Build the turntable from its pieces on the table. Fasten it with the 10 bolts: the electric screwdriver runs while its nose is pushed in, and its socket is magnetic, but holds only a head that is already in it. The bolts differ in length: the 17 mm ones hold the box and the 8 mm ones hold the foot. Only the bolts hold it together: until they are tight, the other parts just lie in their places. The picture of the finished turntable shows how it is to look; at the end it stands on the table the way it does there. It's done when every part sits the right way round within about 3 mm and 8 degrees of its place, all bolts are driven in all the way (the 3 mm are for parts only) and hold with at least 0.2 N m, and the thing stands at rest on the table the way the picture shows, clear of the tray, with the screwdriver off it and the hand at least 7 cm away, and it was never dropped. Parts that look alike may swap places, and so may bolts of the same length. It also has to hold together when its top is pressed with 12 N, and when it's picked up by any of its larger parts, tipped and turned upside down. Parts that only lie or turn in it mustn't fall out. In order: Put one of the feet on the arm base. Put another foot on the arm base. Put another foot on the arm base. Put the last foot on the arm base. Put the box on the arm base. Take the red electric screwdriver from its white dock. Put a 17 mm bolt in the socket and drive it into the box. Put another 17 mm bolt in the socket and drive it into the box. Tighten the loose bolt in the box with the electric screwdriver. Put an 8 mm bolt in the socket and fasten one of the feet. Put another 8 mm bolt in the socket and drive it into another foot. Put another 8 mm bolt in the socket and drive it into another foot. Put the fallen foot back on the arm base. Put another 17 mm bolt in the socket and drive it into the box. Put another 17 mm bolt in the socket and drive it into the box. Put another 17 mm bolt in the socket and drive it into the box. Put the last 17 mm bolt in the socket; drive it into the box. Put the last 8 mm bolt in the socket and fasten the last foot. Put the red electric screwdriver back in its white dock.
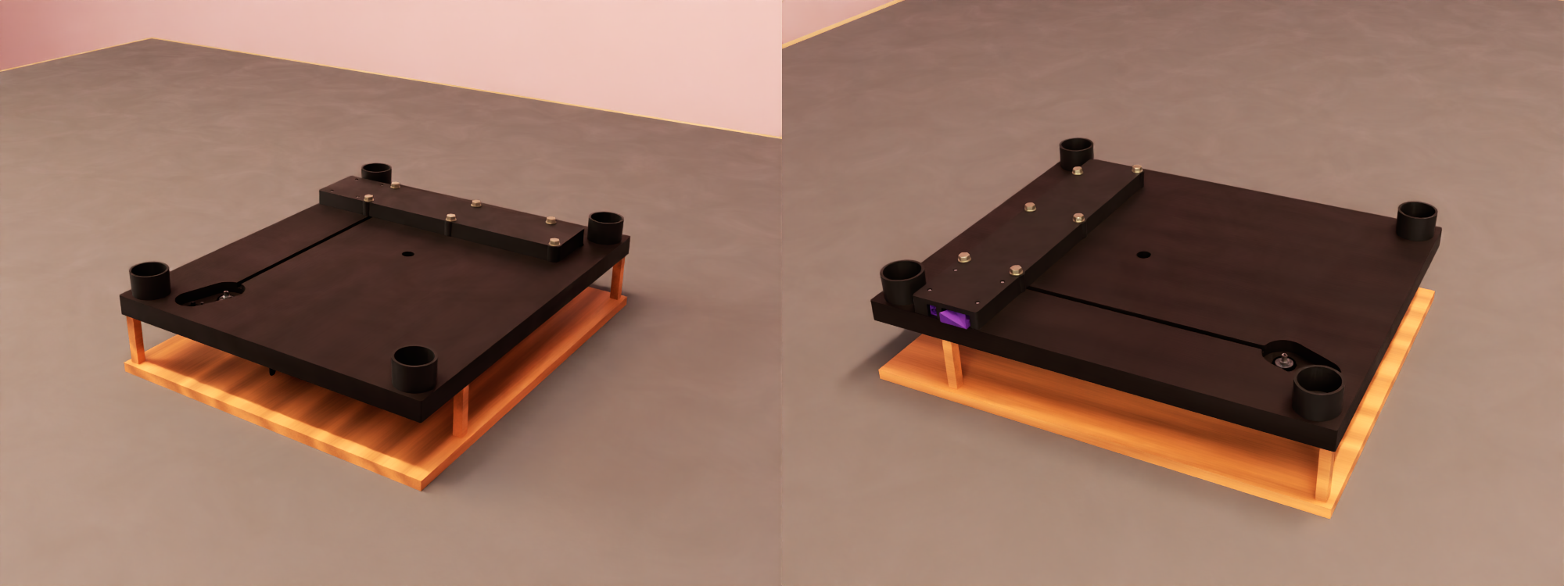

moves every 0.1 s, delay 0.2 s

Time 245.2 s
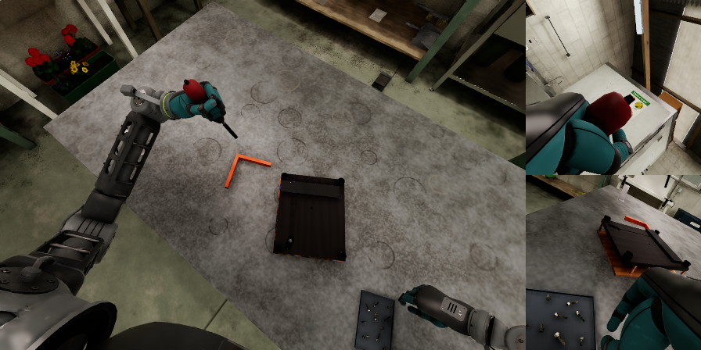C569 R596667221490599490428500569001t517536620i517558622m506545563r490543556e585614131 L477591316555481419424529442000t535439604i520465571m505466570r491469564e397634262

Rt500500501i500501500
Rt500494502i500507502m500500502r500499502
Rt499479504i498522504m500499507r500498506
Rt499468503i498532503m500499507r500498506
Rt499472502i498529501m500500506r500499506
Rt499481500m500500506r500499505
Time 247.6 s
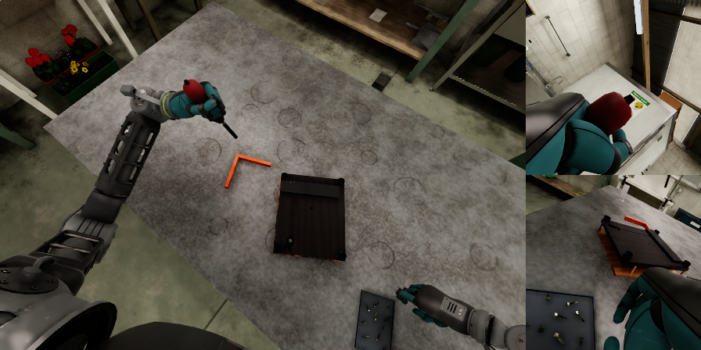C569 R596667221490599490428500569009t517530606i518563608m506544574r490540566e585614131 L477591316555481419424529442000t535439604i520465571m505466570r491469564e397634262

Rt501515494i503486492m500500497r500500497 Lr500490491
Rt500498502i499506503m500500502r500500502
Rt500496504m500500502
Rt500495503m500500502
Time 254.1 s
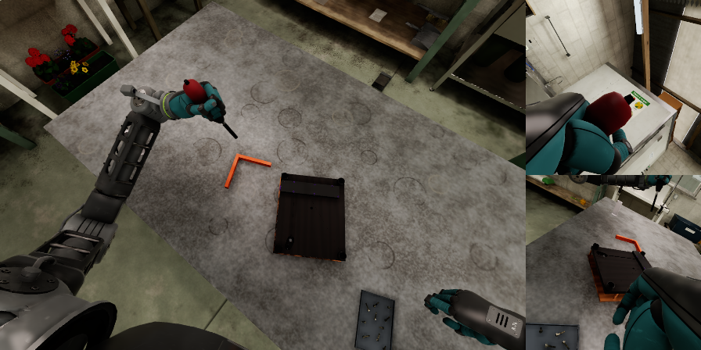C569 R595639221490599490428500569006t518532606i518562608m506544574r490540566e589610131 L477591316555481419424529442000t535439604i520465571m506465571r491468564e397634262

hold
Lm500492487 B500500498
B499501491
B497501480
B495501467
B493501456
B492502447
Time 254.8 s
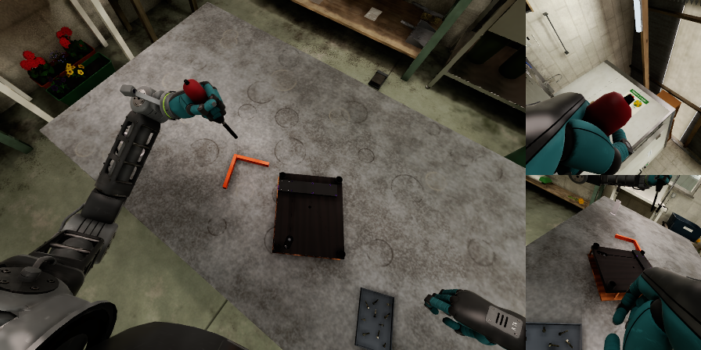C569 R596642219490599490428500570006t518532606i518562608m506544574r490540566e589613129 L479593315554481418423529443000t535439604i520465571m505465570r491468564e399636262

B491502439
B489501432
B488501427
B487501423
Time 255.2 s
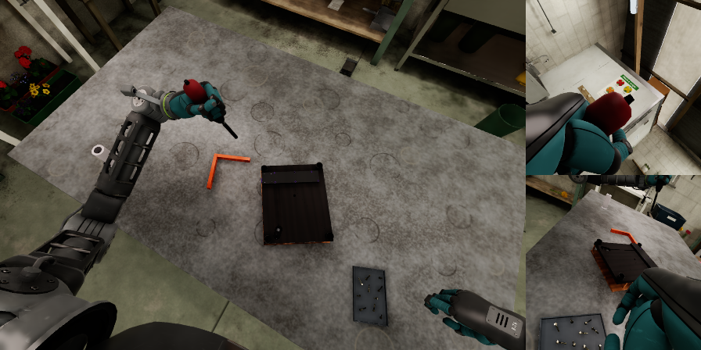C569 R592640222490599490429500571006t518532606i518562608m506544574r490540566e584611132 L477592319553481417423529444000t535439604i520465571m505465570r491468564e395634268

Lr499490490 B487499421
B487498421
B488499423
B489498426
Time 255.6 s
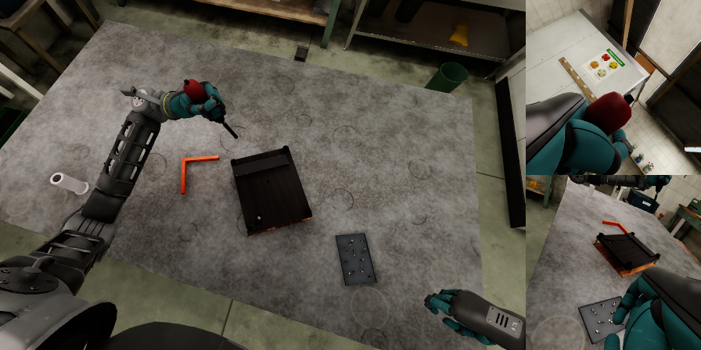C569 R589642216489599490431500572006t518532606i518562608m506544574r490540566e579613126 L475593315551481416422529445000t535439604i520465571m505465570r491469564e393636265

B490497432
B491497438
B492497446
B494497456
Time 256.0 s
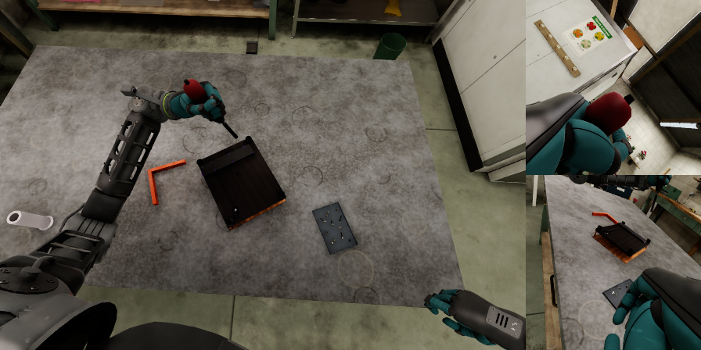C568 R597640219490599490429500571006t518532606i518562608m506544574r490540566e589611129 L482592316553481417423529444000t535439604i520465571m505465570r491469564e401635265

B495497467
B497498477
B498500489
hold
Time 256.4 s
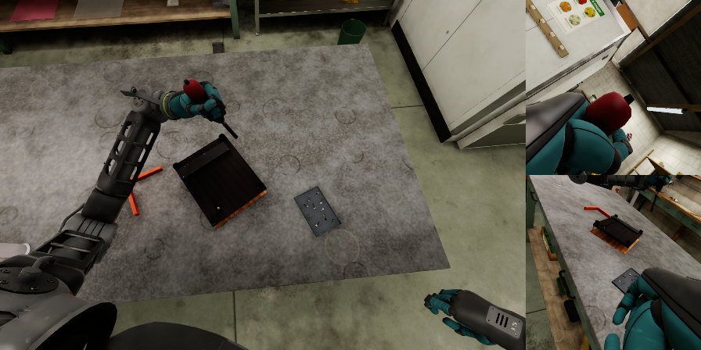C568 R600639219490599490427500568006t518532606i518562608m506544574r490540566e595610129 L481591312556481419425529441000t535439604i520465571m505465570r491469564e402633258

hold
hold
hold
hold
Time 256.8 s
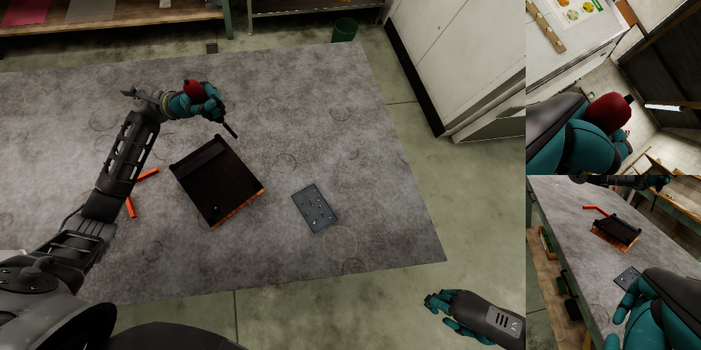C569 R594640223490599490427500569006t518532606i518562608m506544574r490540566e589611133 L475591317556481419424529441000t535439604i520465571m505465570r491469564e396634263

Lm500492487
hold
hold
hold
